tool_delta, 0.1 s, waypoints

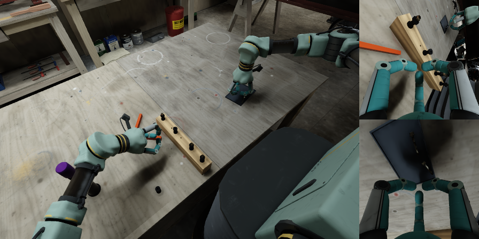R 262 612 640, 0 100 0, -9 0 -100, 14, tips 0 -15 132, 13 8 133, -13 8 133. L -109 567 368, 61 59 53, 44 -81 39, 12, tips 0 14 133, 12 -7 132, -12 -7 132. Base. Camera 661, -4 78 62, 100 5 0

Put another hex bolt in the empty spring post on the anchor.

R510496508501500510500t500500500i501499500m500499500 L500500500501501500500t500500500i500500500m500500500 B500500500
